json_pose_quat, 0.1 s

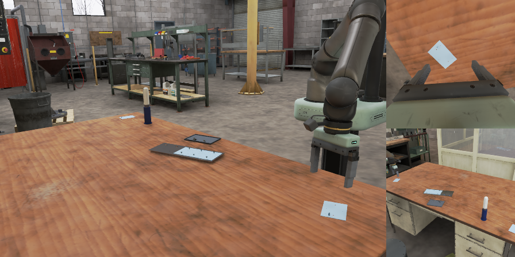R 560 340 850, 7 -1 -100, -21 -98 0, 104. Base. Camera 1335 759 1209, -58 -77 -26, -79 61 -3
{"arm": {"position": [0.560, 0.340, 0.850], "rotation": [0.004, 0.994, -0.105, 0.035], "gripper": 0.104}, "base": [0.000, 0.000, 0.000]}

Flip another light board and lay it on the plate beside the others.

{"arm": {"position": [0.559, 0.356, 0.852], "rotation": [0.008, 0.968, -0.249, 0.021]}}
